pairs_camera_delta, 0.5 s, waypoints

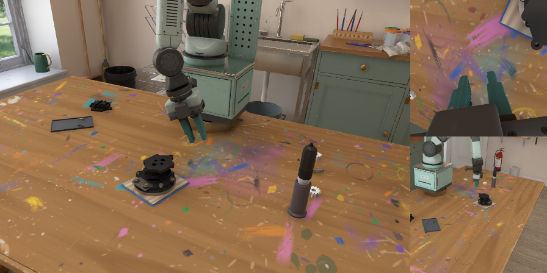R -22 -1 909, 33 86 38, -93 24 27, 26. Camera 545, 3 -88 -47

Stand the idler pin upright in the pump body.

position x=+147 y=+25 z=+25 rotation rx=+23.2 ry=+24.2 rz=+1.6
